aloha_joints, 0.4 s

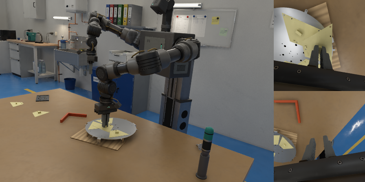R joints 120 43 -122 125 -70 12 11, 439 -300 1048, 0 -1 -100, -39 -92 1, 22. L joints 83 21 -105 88 -72 -6 72, 535 173 860, 1 0 -100, 99 10 1, 7. Torso joints 788. Base. Camera 998 1158 1353, -53 -81 -26, -84 53 7
[1.443, 0.375, -1.830, 1.528, -1.258, -0.110, 1.256, 0.06, 2.092, 0.752, -2.121, 2.184, -1.217, 0.203, 0.185, 0.20, 0.788, 0.000, 0.000, 0.000]

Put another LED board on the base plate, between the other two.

[1.369, 0.258, -1.850, 1.384, -1.201, -0.141, 1.250, 0.00, 2.084, 0.750, -2.123, 2.185, -1.213, 0.193, 0.188, 0.20, 0.792, 0.000, 0.000, 0.000]
